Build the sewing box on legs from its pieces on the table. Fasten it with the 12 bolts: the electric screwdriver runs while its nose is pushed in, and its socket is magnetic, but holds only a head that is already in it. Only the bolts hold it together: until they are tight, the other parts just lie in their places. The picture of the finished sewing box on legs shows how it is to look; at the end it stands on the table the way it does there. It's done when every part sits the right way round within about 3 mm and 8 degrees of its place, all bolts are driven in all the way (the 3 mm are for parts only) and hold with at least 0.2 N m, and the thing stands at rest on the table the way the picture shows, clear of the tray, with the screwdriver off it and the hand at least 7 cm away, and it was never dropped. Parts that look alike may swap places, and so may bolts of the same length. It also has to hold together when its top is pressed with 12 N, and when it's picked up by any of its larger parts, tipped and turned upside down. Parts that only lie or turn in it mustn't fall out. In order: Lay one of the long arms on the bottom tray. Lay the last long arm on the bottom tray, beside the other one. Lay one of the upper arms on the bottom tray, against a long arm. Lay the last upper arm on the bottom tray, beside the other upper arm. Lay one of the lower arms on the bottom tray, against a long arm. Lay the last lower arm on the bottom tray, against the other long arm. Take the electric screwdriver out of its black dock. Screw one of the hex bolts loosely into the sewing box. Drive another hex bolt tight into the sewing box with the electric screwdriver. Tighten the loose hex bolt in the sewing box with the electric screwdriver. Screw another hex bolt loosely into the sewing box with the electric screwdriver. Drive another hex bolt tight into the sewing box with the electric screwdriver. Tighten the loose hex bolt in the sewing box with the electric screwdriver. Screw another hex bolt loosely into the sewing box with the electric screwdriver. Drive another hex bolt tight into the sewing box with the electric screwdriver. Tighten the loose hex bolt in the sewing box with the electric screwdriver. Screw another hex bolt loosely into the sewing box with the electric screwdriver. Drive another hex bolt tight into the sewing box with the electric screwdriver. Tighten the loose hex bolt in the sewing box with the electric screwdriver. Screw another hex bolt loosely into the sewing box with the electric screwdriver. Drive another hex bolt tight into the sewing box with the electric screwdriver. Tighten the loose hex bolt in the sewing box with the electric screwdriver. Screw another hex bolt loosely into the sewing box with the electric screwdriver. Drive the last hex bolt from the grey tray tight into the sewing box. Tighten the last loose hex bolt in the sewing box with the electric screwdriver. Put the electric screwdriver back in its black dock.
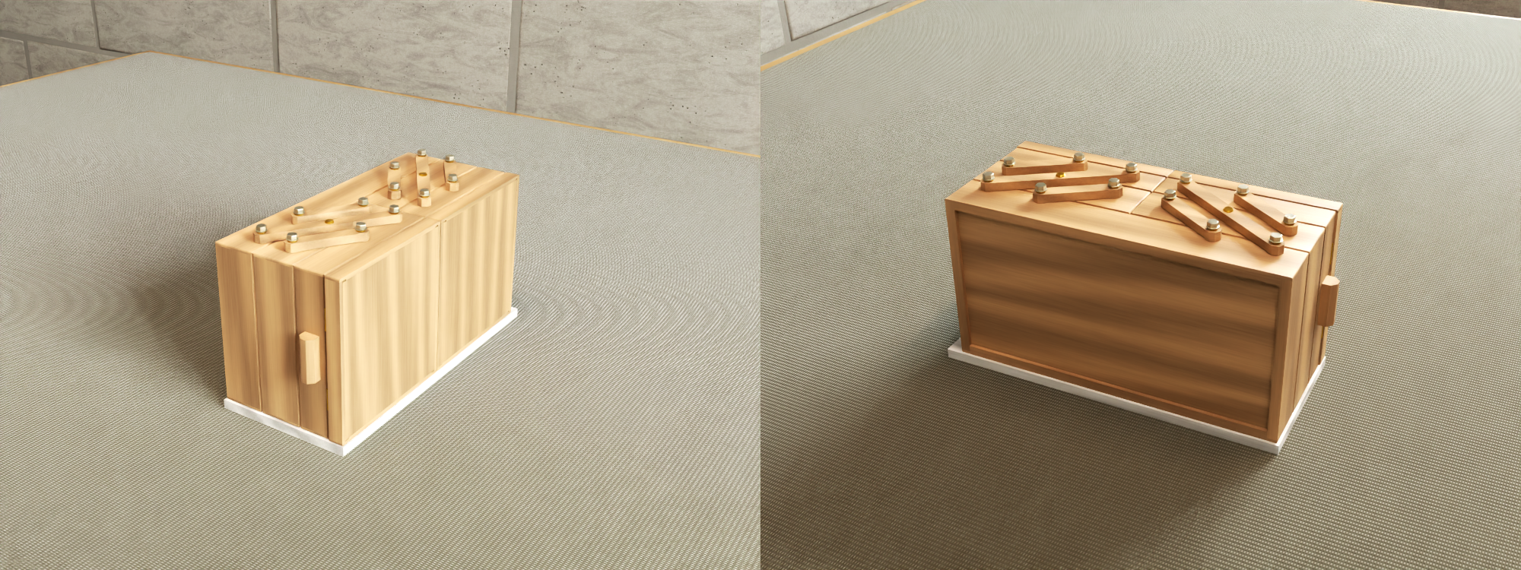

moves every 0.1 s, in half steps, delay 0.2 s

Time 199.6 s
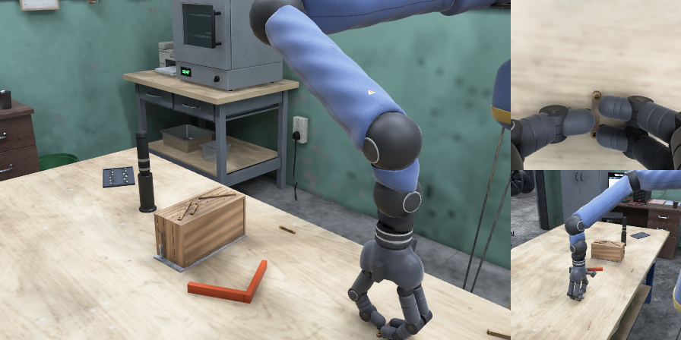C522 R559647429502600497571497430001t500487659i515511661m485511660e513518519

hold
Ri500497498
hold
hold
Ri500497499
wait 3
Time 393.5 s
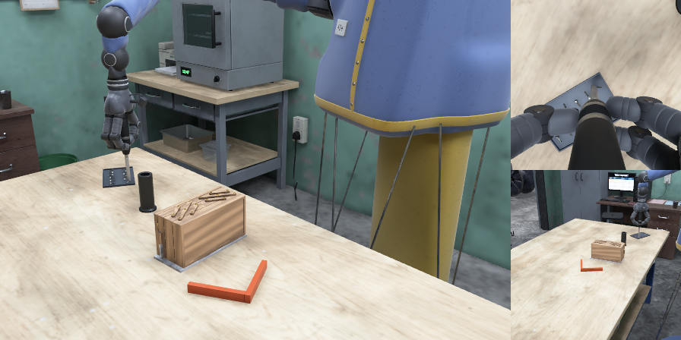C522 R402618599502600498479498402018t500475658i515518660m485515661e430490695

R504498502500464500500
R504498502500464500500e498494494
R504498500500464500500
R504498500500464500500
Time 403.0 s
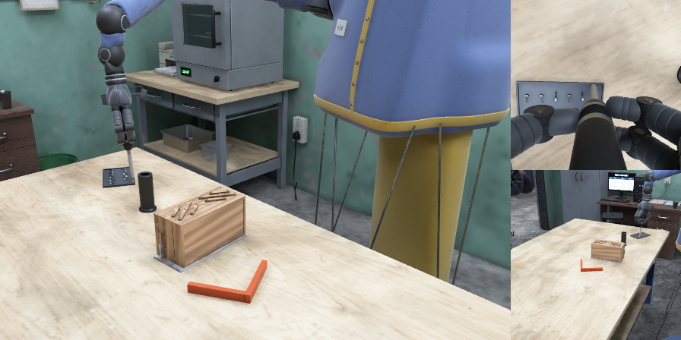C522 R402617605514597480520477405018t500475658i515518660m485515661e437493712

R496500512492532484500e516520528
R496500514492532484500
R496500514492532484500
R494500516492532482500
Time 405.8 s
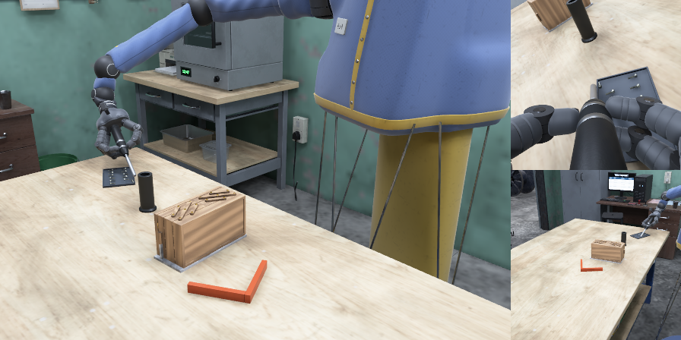C522 R393630623542549424413544480018t500475658i515518660m485514661e450527732

R502502504502510482500
R502500504500506488500
R504500502500502494500
hold
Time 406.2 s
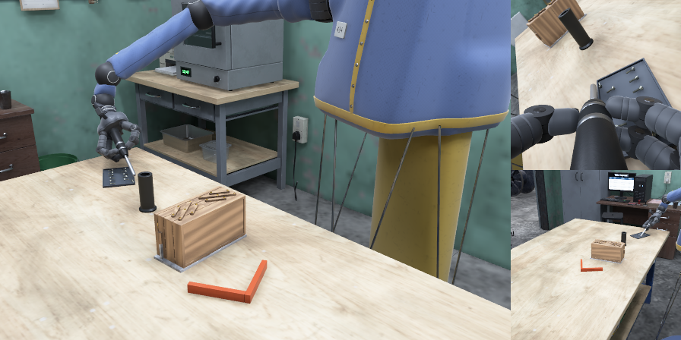C522 R393632624543543421419557486018t500475658i515518660m485514661e450530731

R502496498
hold
hold
hold
hold
hold
hold
hold
hold
hold
hold
hold
hold
hold
hold
hold
hold
hold
hold
hold
hold
hold
hold
hold
hold
hold
Ri500487492
hold
hold
hold
hold
hold
hold
hold
hold
hold
hold
hold
hold
hold
hold
hold
hold
hold
hold
hold
hold
hold
hold
hold
Rm500490494
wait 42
R500498498
R492504496500502502500
R488508496
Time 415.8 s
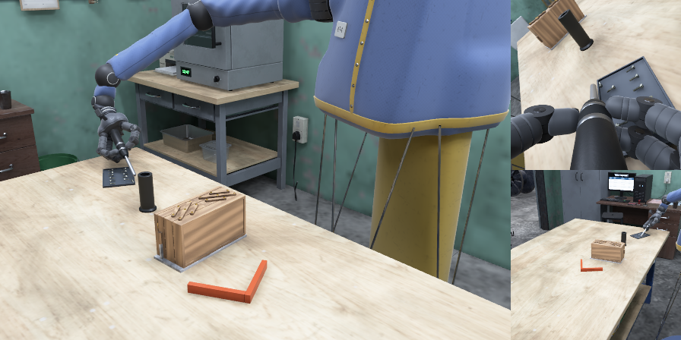C522 R393632624544543421419557487018t500475658i515518660m485514661e450530731

R490508496
R492508496
R498508498500502500500
R504506498
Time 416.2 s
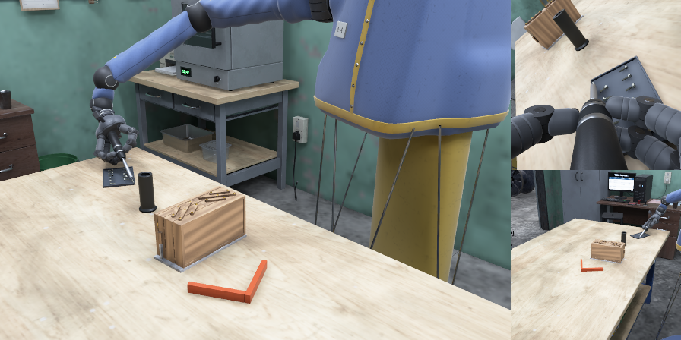C522 R390634623543543421419557487018t500475658i515518660m485514661e449532729

R510502498
R514498496
R514498496
R512498494
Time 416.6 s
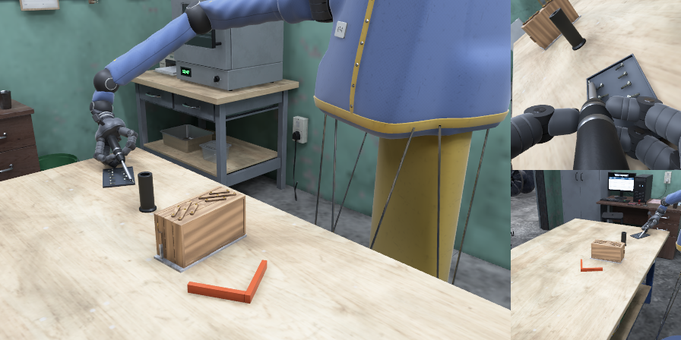C522 R391636622542542420419557487018t500476658i515518660m485514661e449533729

R508496494i500486493
R506496494
Rm500489494
hold
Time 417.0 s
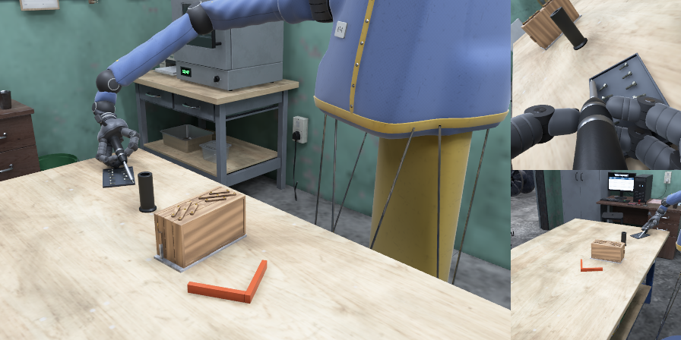C522 R392636621542542420419557488018t500476658i515519660m485514661e450534730

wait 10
R504496496
hold
Rt500512495
R504496500
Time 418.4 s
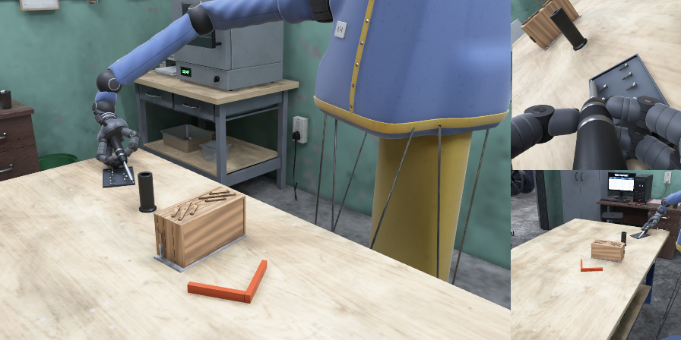C522 R392636621542542420419557488018t500476658i515518660m485514661e450534730

hold
hold
hold
hold
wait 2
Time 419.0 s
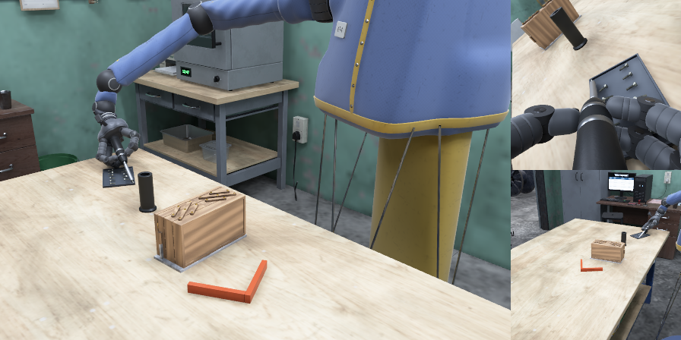C522 R392636621542542420419557488018t500476658i515519660m485514661e450534730

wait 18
Rm500489493
hold
hold
hold
hold
hold
hold
hold
hold
hold
hold
hold
R502496498496494508500
R502496496490486520500
R502496496488484526500
R504496496486484528500
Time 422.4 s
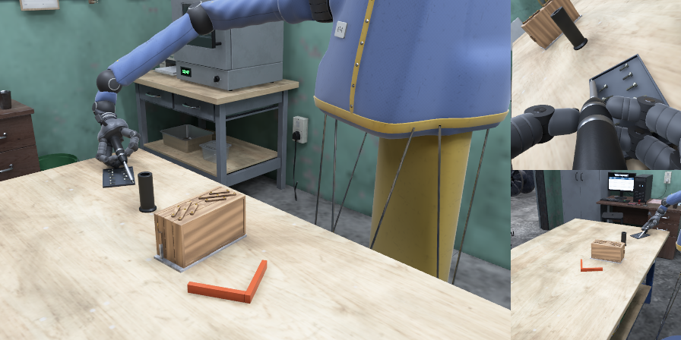C522 R392636621542542420416551482018t500476658i515519660m485514661e450533730

R504496498486484528500
R504496498486484530500
R504496498484484530500
R504498498484484528500
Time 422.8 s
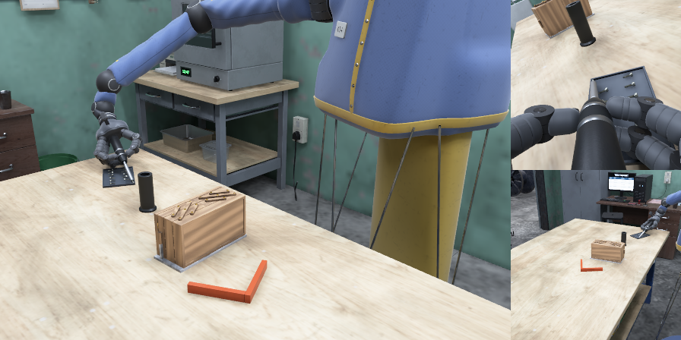C522 R392636621543542420410532469018t500476658i515519660m485514661e449532730

R504498498486484528500
R504496498486484528500
R504496496486484528500
R504496498486484528500
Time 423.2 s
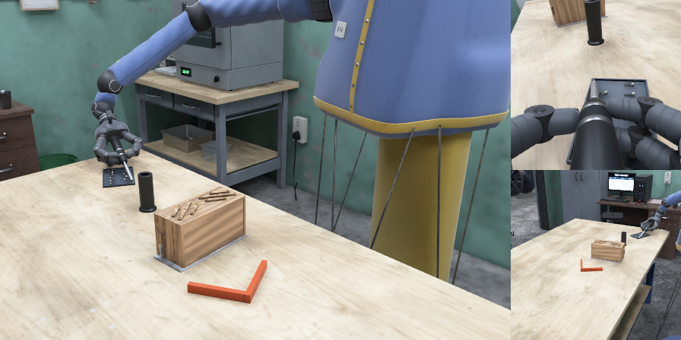C522 R392636621543541419411505456018t500475659i515518660m485514660e449530729

R504496498484484528500
R504498496484484530500i500487493
R504498496486484530500t500513494
R504496498486484528500
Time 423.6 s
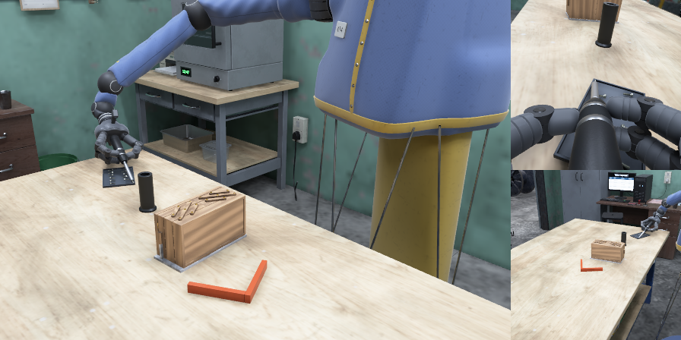C522 R392636621543540419416484448018t500475659i515518660m485514660e448529729

R504496500486484528500
R504496498486484528500
R504496498486484528500i500487494
R502496496486484528500
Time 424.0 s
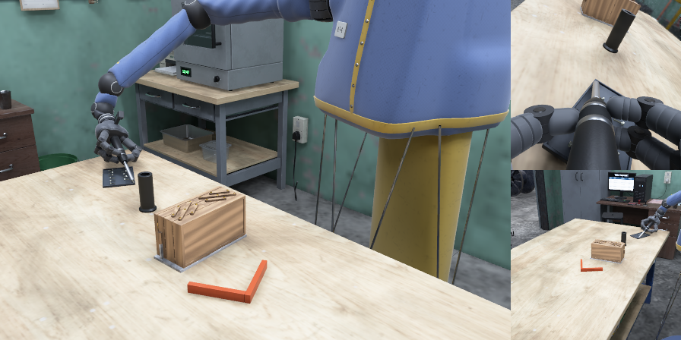C522 R392636621544540419429461442019t500475659i515519660m485514660e447528728

R504496496486486528500
R504496496486486528500
R504496498486484528500
R504496498486484528500
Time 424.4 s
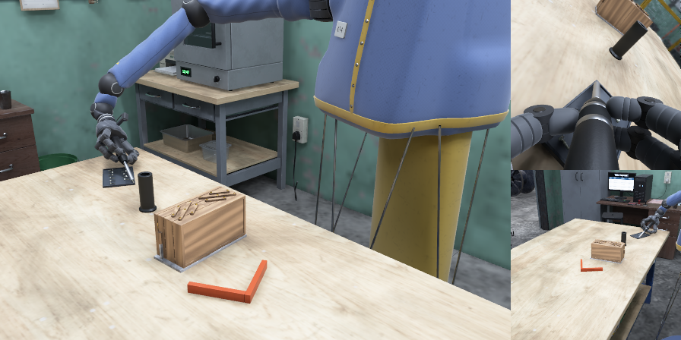C522 R392636620544539419448438442019t500475659i515518660m485514660e447526727

R504496498486484528500
R504498498486484528500
R504498498490488522500
Rm500489494
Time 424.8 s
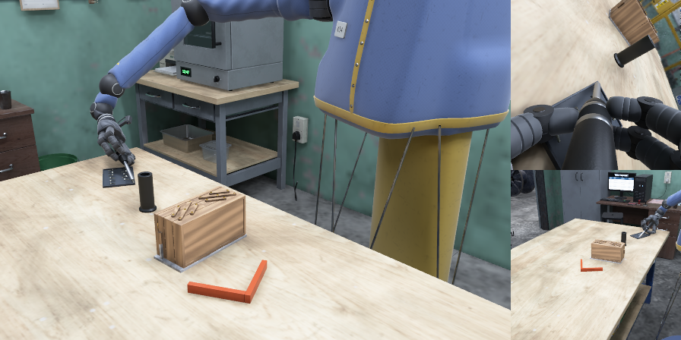C522 R392635621545539420469422445019t500475659i515518660m485514660e446525726

hold
hold
hold
Re518600502
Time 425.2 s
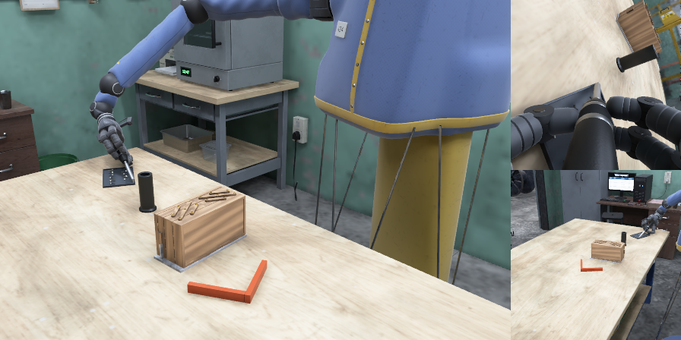C522 R393635621545539420473420446019t500475659i515519660m485514660e445524726

Rt500514493
Ri500488495
hold
Rt500514493m500489494
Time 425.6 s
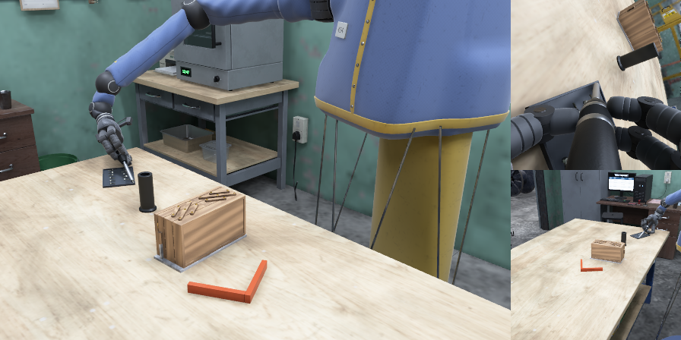C522 R392635620545540420474421445018t500475659i515519660m485515660e448535727

hold
hold
R504498500
R500496502i500487494
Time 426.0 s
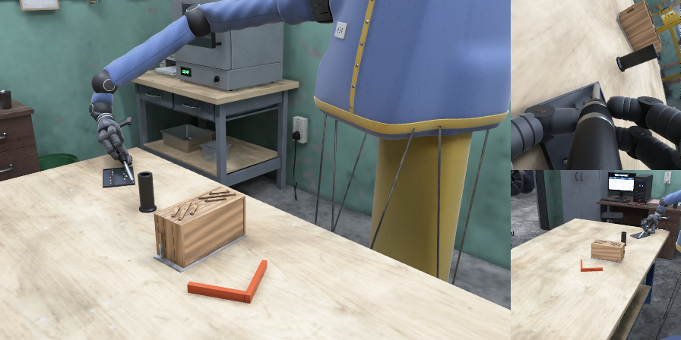C522 R392635621545540420474420446018t500476659i515519660m485515660e448536727

R496490504
R494482502
R492476496502498502500
R494476490
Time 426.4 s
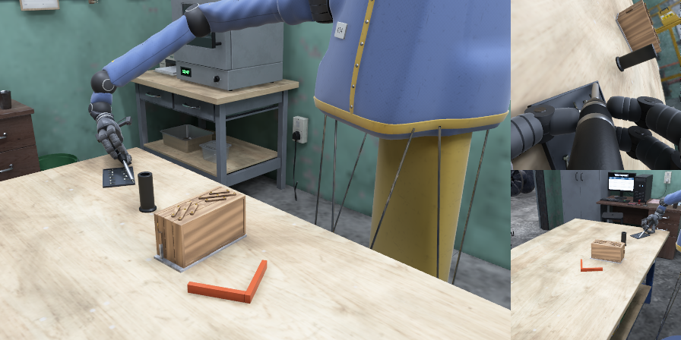C522 R391634621545539420474420446018t500476659i515519660m485514660e448535727

R498484490502500502500
hold
R502496500
hold
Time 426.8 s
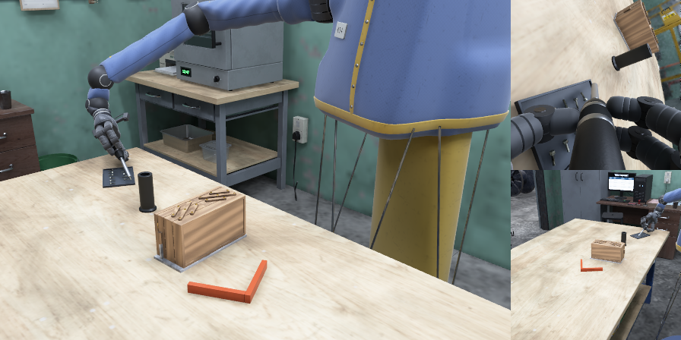C522 R390631620545541421475420445018t500476659i515519660m485514660e447534727

hold
hold
hold
hold
hold
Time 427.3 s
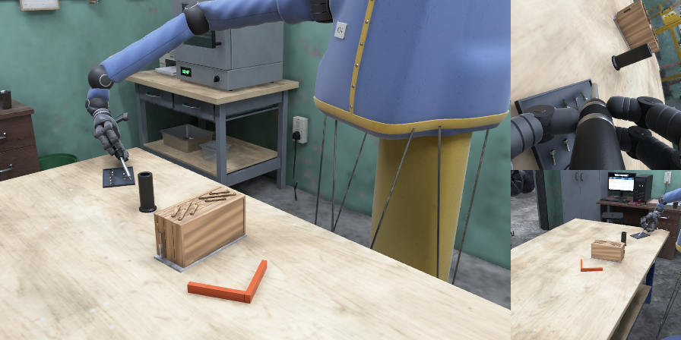C522 R390631620545540421475420445018t500476659i515519660m485514660e447534727

hold
hold
hold
Rt500513493
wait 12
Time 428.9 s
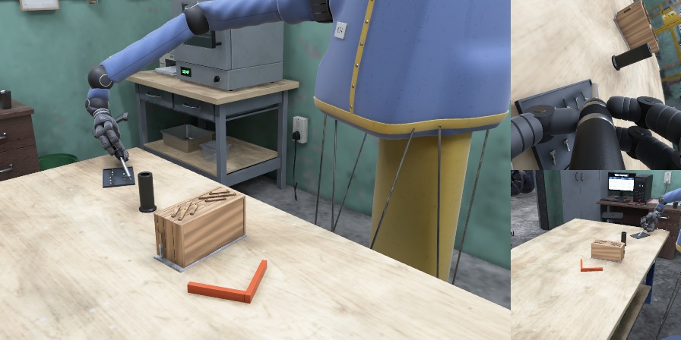C522 R390631620545540421475420445018t500476659i515519660m485514660e447534727

hold
hold
hold
hold
hold
hold
hold
hold
hold
hold
hold
hold
hold
Rt500513494
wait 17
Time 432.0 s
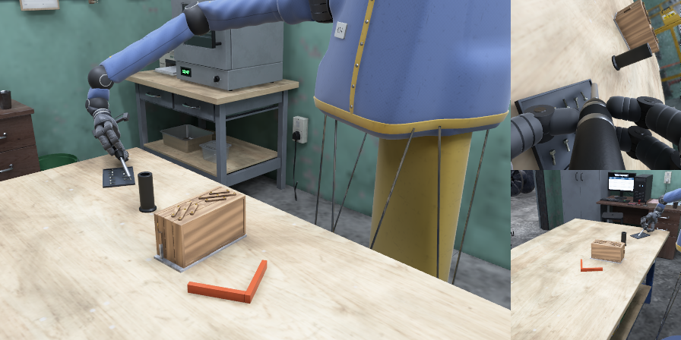C522 R390631620545540421475420445018t500476659i515519660m485514660e447534727

hold
Ri500487493
hold
hold
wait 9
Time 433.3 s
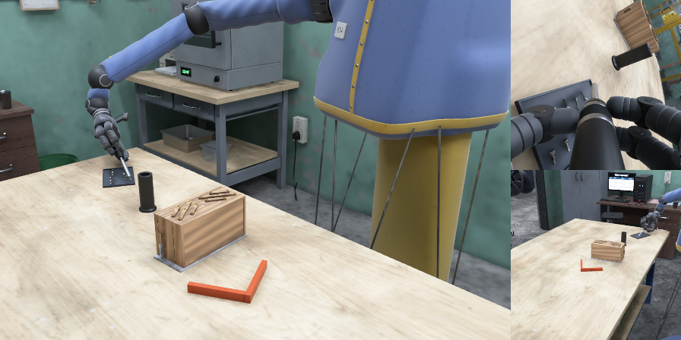C522 R390631620545540421475420445018t500476659i515519660m485514660e447534727

hold
hold
hold
hold
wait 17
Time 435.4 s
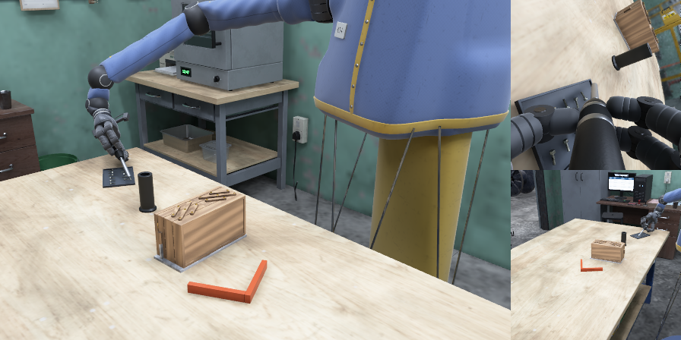C522 R390631620545540421475420445018t500476659i515519660m485514660e447534727

hold
hold
hold
hold
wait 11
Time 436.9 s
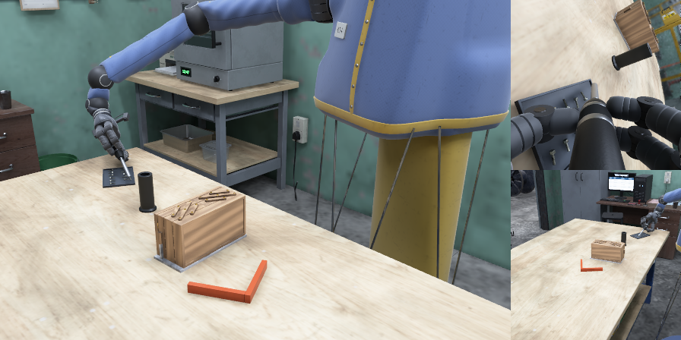C522 R390631620545540421475420445018t500476659i515518660m485514660e447534727

hold
hold
Ri500486493
hold
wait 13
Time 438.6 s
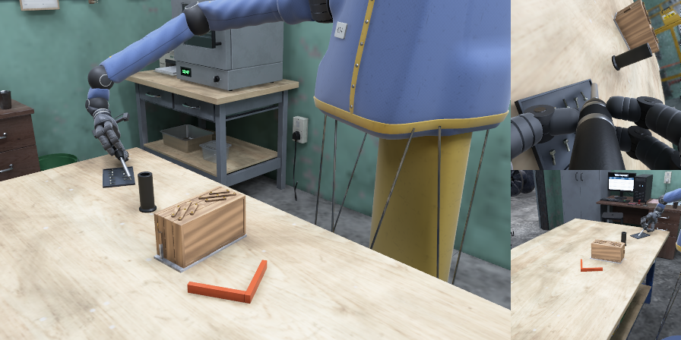C522 R390631620545540421475420445018t500476659i515518660m485514660e447534727

hold
hold
hold
hold
hold
hold
hold
hold
hold
hold
Ri500486492
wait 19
